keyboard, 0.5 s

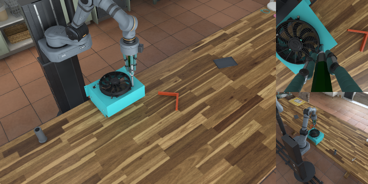R -74 939 1069, 0 100 -1, 76 1 65, 28. Base. Camera 1205, -3 72 69, 100 4 0

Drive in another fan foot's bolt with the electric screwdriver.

> f4 x26
